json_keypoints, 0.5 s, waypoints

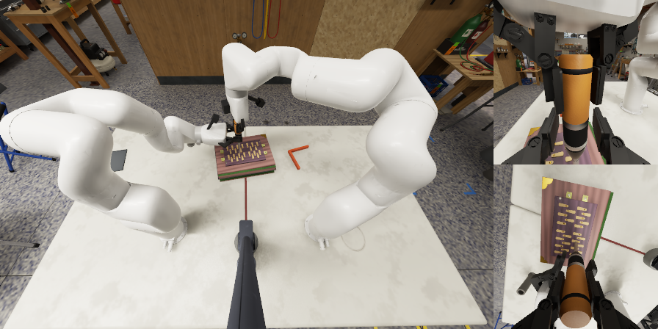R 410 29 307, 0 2 -100, -94 -35 -1, 31. L 409 36 249, 0 -100 1, -100 0 1, 48. Camera -91 -1 794, 53 -1 -85, -1 -100 0
{"right": {"points": [410.0, 26.8, 427.0, 433.8, 37.5, 307.1, 386.0, 19.8, 306.9]}, "left": {"points": [409.3, 155.5, 248.0, 375.2, 35.6, 248.9, 443.3, 35.5, 248.4]}}

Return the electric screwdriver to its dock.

{"right": {"points": [409.9, 26.9, 428.0, 419.3, 32.2, 308.1, 400.6, 25.3, 307.9]}, "left": {"points": [409.2, 155.4, 248.9, 399.2, 35.4, 249.6, 419.2, 35.4, 249.5]}}
